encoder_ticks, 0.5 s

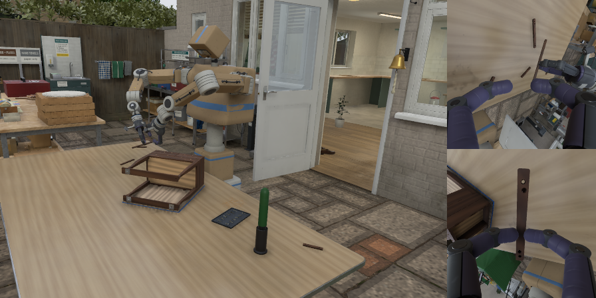R joints 90 40 -120 99 -29 14 -91, 393 -140 129, 1 59 -80, -48 -70 -52, 6, tips 0 -12 130, 0 11 130. L joints 99 21 -126 95 -12 16 -82, 411 1 197, 0 -71 -71, 28 -68 68, 21, tips 0 19 130, 0 -18 130. Torso joints 542. Base. Camera 1138 1615 654, -57 -77 -28, -81 59 4
3075,2502,686,3171,1718,2206,1013,6,0,-12,130,0,11,130,3176,2284,619,3125,1908,2229,1111,21,0,19,130,0,-18,130,542,0,0,2048

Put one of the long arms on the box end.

3069,2456,685,3196,1809,2188,835,0,0,-8,127,0,4,127,3176,2236,604,3094,1936,2224,969,21,0,19,130,0,-19,131,538,0,0,2048
